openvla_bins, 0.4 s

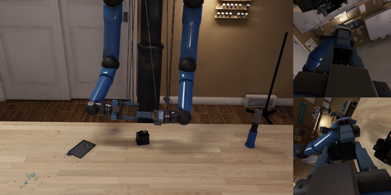R -51 70 1370, 100 7 -5, -7 99 -14, 57. L -38 86 1367, -100 -6 5, -4 -14 -99, 39. Base. Camera 877, 3 -88 -48

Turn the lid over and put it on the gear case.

128 128 128 128 128 128 129 128 128 128 128 128 128 145 128 128 128
